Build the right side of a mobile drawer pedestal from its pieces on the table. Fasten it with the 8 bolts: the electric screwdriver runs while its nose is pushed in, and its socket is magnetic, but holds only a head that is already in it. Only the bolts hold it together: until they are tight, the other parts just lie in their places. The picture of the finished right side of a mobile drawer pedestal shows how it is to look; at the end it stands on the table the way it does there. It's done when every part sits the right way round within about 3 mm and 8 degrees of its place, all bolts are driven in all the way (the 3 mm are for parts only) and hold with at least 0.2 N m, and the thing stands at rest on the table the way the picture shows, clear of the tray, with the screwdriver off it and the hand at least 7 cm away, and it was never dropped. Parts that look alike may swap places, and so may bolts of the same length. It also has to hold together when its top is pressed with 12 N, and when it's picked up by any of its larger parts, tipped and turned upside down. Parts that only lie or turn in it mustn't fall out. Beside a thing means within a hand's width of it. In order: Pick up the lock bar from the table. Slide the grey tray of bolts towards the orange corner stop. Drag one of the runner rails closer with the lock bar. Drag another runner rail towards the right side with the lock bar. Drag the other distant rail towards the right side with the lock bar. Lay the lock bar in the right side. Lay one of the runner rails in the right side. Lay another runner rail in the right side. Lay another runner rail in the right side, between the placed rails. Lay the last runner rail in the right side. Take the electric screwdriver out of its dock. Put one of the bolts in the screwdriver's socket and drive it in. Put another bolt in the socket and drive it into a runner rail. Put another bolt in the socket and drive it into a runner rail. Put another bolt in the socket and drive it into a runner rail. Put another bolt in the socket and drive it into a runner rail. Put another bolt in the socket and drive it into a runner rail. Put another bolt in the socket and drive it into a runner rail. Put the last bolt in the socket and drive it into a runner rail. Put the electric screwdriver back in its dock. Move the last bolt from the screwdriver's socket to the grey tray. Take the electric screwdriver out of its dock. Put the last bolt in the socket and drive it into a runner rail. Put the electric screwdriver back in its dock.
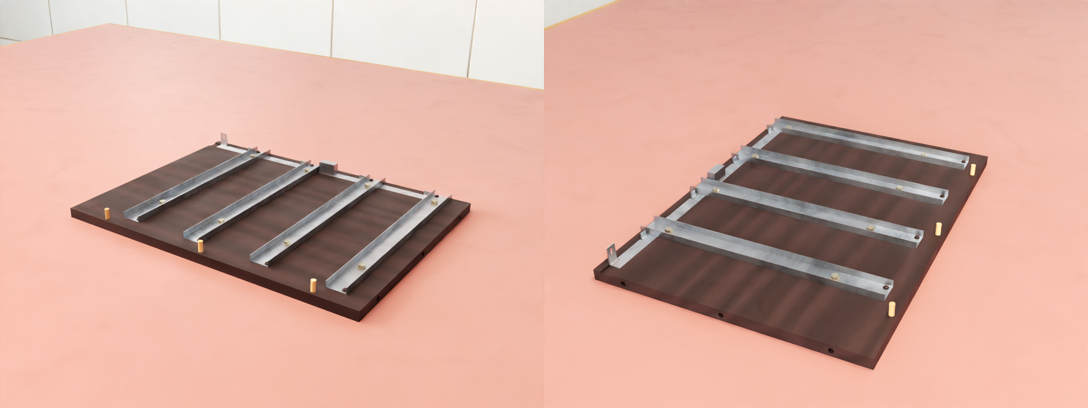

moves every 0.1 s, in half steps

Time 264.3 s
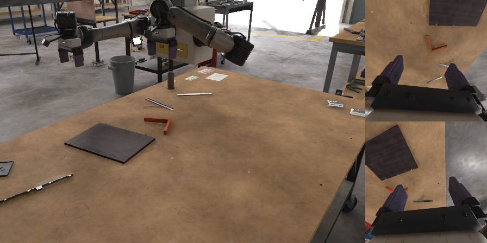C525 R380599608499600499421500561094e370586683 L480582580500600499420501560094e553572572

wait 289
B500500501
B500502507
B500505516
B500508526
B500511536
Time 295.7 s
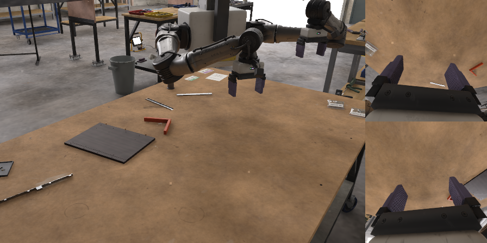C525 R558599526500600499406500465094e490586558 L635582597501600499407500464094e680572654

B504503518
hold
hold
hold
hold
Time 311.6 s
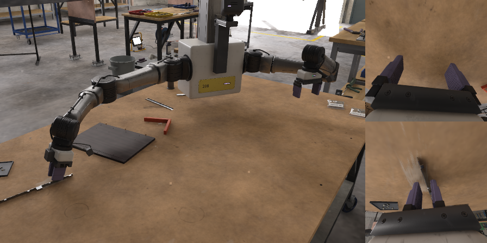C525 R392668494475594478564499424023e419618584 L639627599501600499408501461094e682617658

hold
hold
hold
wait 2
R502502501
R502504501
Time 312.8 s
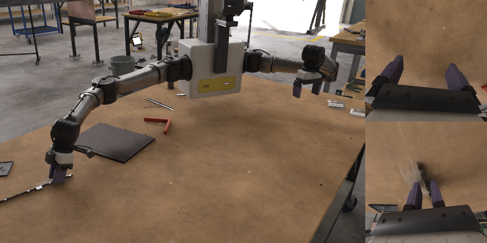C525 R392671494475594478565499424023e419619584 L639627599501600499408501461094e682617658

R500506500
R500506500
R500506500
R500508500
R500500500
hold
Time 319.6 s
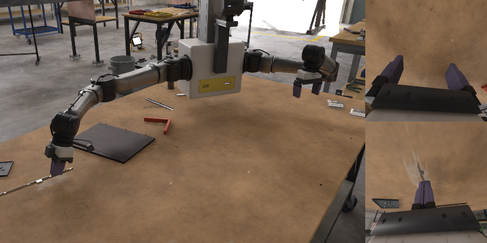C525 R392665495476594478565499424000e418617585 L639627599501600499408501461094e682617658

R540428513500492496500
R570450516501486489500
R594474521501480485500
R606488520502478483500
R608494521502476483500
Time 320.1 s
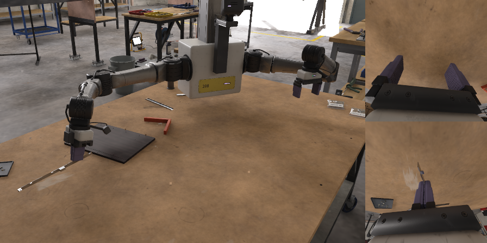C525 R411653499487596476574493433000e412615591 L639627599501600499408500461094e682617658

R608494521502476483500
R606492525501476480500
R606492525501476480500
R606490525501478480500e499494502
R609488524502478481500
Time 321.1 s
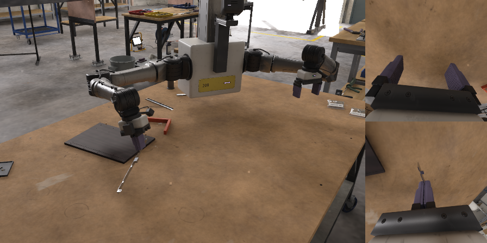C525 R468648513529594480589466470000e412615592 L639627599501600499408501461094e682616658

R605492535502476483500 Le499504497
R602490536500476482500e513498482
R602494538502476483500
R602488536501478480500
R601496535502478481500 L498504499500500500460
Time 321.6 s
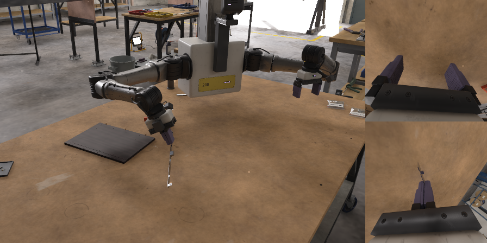C525 R492646522544589488588454486000e416615587 L639627599501600499408501461094e682616658

R601490535500476482500e526500473 L492496494498496504460
R602492538500476482500 L479492488495492506460
R600492542501476480500 L461488475490486511460e494472488
R595494542501476480500 L444486464488482516460e493460483
R594490545500476482500e535510468 L435478460486478520460e490454480
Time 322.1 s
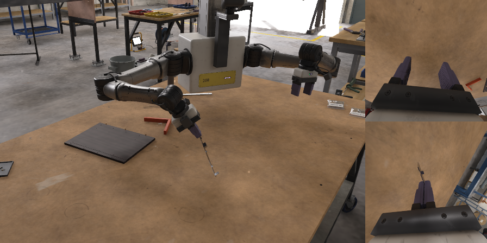C525 R520643533561579501579439506000e424614579 L629624593492599492413489452058e681610656

R596492549500476482500 L434480457485476522463
R597492551501476480500e542526465 L437476456483474521500e480490468
R596486551501474480500 L436468453483474521500
R591490551501474480500 L437472452483476521500
R588484552501474480500e550512466 L439468451483476521500
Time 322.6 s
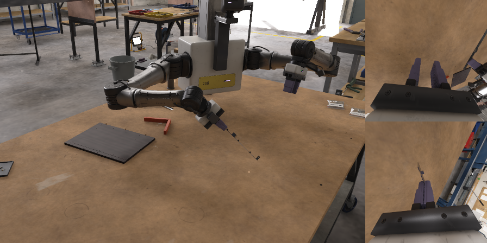C525 R545641546571568516564427522000e436620570 L613618582478594474430467437026e676606647

R588486556501474480500 L443470452483476521500
R589484559501474480500 L444468451483476521500
R588480561501474480500e564516469 L451484454488480516500
R588484558501474480500 L460514458492486512500e480512473
R581482557501474480500 L468540465495494506500
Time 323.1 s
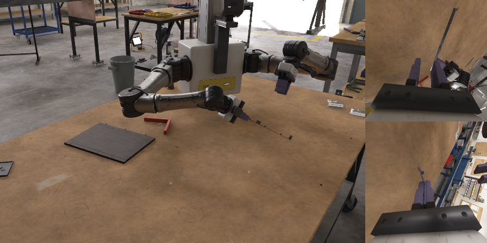C525 R565637560576557532547418534000e452624562 L601615571471588461446452431026e670608637

R579482558501474480500e570520478 L477550469
R564486547502480483500 L483550476
R546492529502486487500 L486536482
R523500511 L491522491
R509498504499498497500
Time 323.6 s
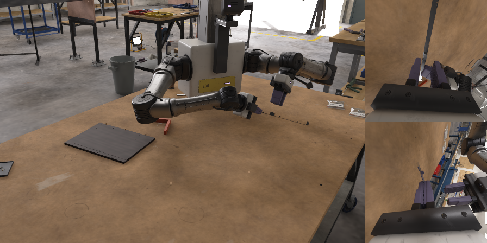C525 R580634570576547545530413539000e465628558 L596625565470587460447450431026e667613634

hold
hold
hold
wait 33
L499504497
L495514493
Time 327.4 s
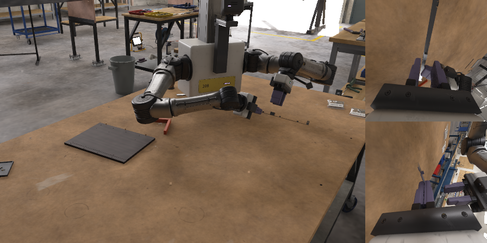C525 R580634570576547545530413540000e465628558 L596625565470587460447450431026e667613634

L492524489500498500500
L489532486
L489536486
L490532489
L491524491
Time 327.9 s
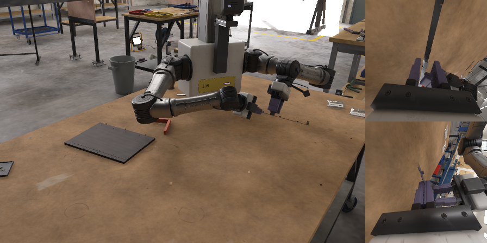C525 R580634570576547545530413540000e465628558 L594633562471587460448450431026e666617632

L495514496
hold
hold
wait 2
L500498500500500500474
hold
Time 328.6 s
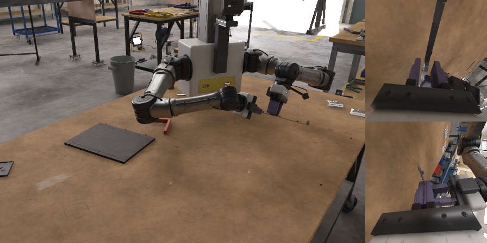C525 R580634570576547545530413540000e465628558 L593635561471587459448450431026e665618631

hold
hold
hold
hold
hold
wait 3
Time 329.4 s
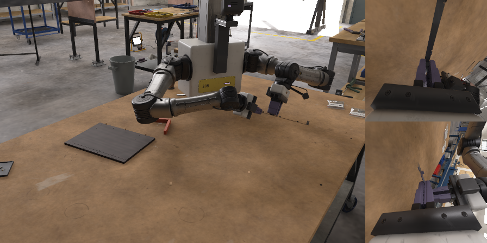C525 R580634570576547545530413540000e465628558 L593635561471587459448450431007e665618631

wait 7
R500500500500500500522
hold
hold
hold
hold
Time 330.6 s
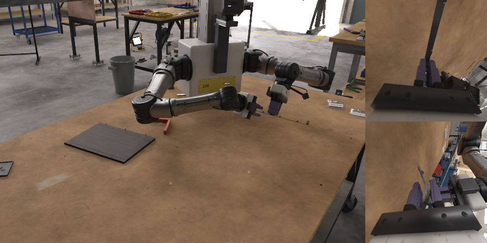C525 R580634570576547545530413540022e465628558 L593635561471587459448450431007e665618631

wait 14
R498498499
R486492491
R473486482500500500503
R450482469499504502500e455484510 L498500499
R432482461497508505500
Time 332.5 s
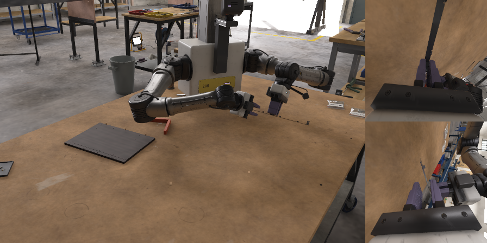C525 R574632567576547544531414540022e460627559 L593635561471587459448450431007e665618631

R420498455492518512500
R416522453490524515495
R415534450491528518500e422478533
R415536450491528518500
R412530448489528519505
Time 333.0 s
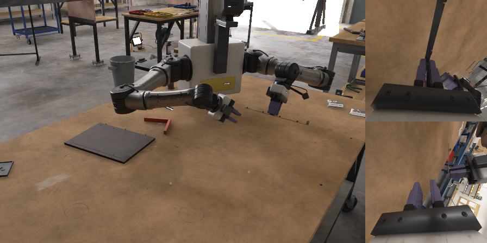C525 R553636554577560524550422537020e441622567 L593635562471587459448450431007e665618631

R411530450489528519514
R406526450491528518500e437482543
R405526454491526518500
R404526456491526518500
R405530457489526517503 L500502500
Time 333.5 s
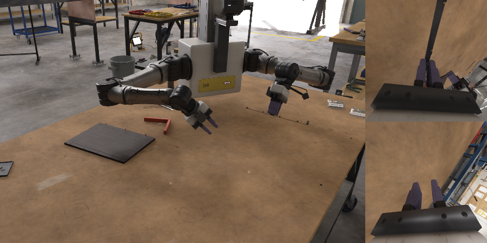C525 R531643543570572502568433530025e425619578 L593635561471587459448450431007e665618631

R405526457490526515491
R405524458492524516500
R402518459491524518500
R402516459489524517500
R403516462490526515500
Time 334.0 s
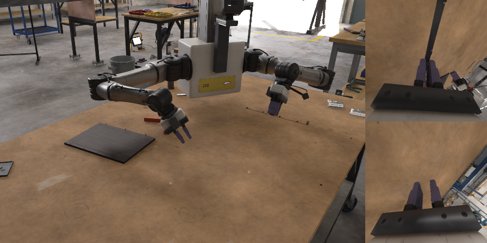C525 R506649532557580482582446518020e414617590 L593635561471587459448450431007e665618631

R405518463492526516500
R404514465492524516500
R404512465490524515500
R400510467490524515500
R397512470490524515500
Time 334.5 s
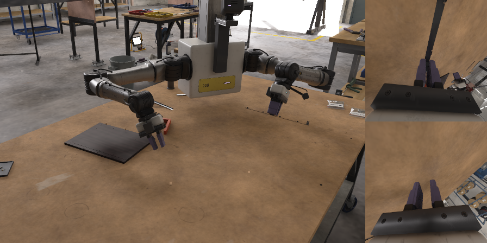C525 R481653522540585464591458502020e407616600 L593635561471587459448450431007e665618631

R398510473492524516500
R396508472492524516500
R397506475490524515500
R397504475490522515500
R397504479492522516500e488502525
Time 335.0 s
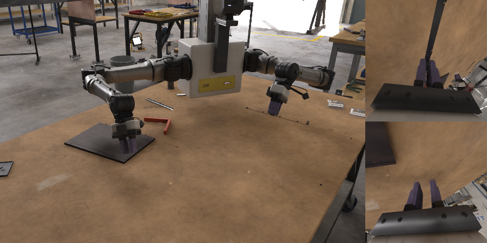C525 R454655515519585451594471485020e402614608 L593635561471587459448450431007e665618631

R398504482493524514500
R397504484491524514500
R395500483490524515500
R394498484492524516500
R393496486492524516500
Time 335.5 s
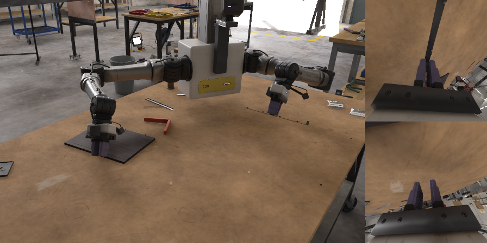C525 R424656510494582443592482465020e400613613 L593635561471587459448450431007e665618631

R396496490490522515500e493504514
R399500493490522515500
R398500495491524514500
R396498494493524514500
R393496495492524516500
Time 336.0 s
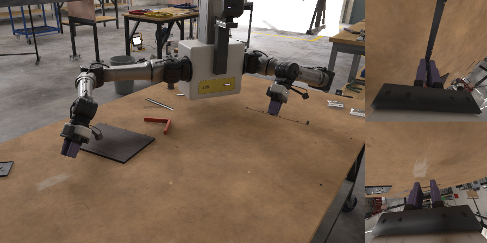C525 R400655508474576441586490450020e399613616 L593635562471587459448450431007e665619631

R393496497490524515500
R392496499490524515500
R393498501490524515500
R394498502492524516500
R394496504492524516500
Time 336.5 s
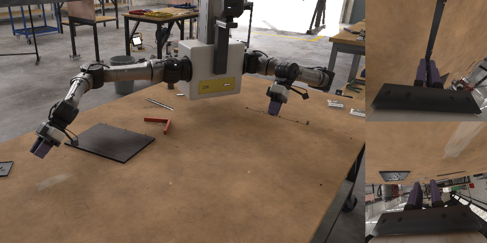C525 R372654508452567443574496433020e399614614 L593635561471587459448450431007e665619631

R398496504490522515500
R404498505491522514500
R429498504495518511500
R454498502497512507500
R480500499
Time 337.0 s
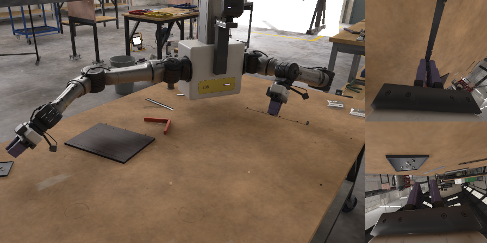C525 R348653509435557450561499420020e401616609 L593635561471587459448450431007e665619631

R494500499499502502500
hold
hold
hold
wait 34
R495506497500500500480
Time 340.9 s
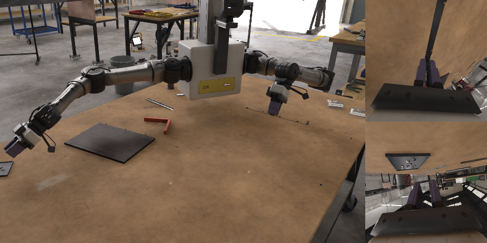C525 R347653509434556450560500420020e402616609 L593635561471587459448450431007e665619631

R486514491
R477524484501500498500
R471530477502500496500
R471536477
R476536482503500499500
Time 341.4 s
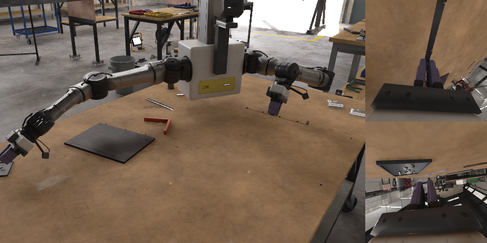C525 R341660505435558451560499420005e407621600 L593635561471587459448450431007e665619631

R483534489
R492530494
R496522498
hold
hold
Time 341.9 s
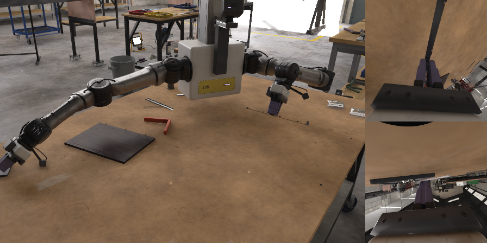C525 R339667503435558451560500420000e411626594 L593635561471587459448450431007e665619631

hold
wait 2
R500502500
hold
R500504500
R500506500
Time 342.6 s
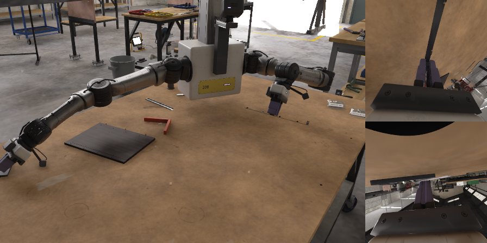C525 R339667503435558451560500420000e411626593 L593635561471587459448450431007e665619631

R500506500
R499506502
R499506502
R500506500
hold
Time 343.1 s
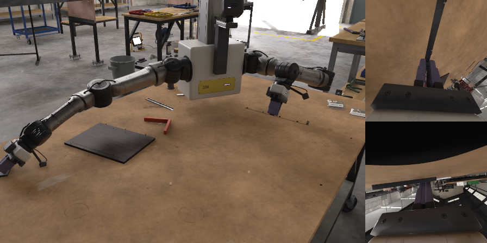C525 R338669503435558452560500420000e412627593 L593635561471587459448450431007e665619631

R500504500
R500504500
R500506500
R502508501
R502502501
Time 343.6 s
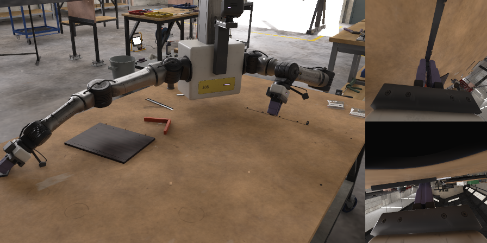C525 R338669503435558451560500420000e412627593 L593635561471587459448450431007e665619631

hold
hold
hold
hold
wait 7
R502508501
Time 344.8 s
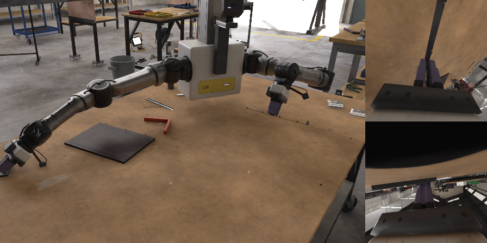C525 R338669503435558451560500420000e412627593 L593635561471587459448450431007e665619631

R504514500499500497500
R504518500
R508520502
R519522507504498495500
R528522511509498491500
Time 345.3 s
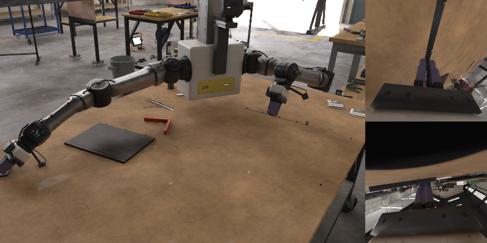C525 R338669503436559451560499420000e411626594 L592635561471586459448450431007e665619631

R537522516511498486500
R543524516513498482500
R549526517516498481500
R562528519517496479500
R572530521518494476500
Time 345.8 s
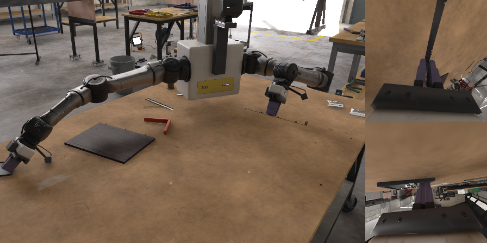C525 R344669506444570456561499420000e408623599 L592635561470586459448450431007e665619631

R582532524523494471500
R588534525526494468500
R592534526527494467500
R594534526525494467500
R594534526523494471500
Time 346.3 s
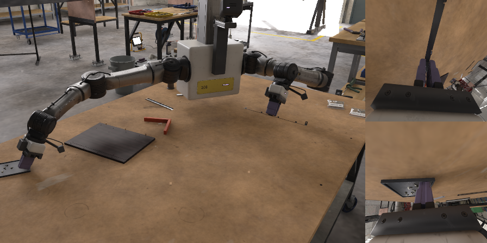C525 R358670511462587469563499423000e405620602 L591635560470586459448450431007e665619631

R591532524518492477500
R591532519513492482500
R591530509511492487500
R591530495507490490500
R591530482504488491500
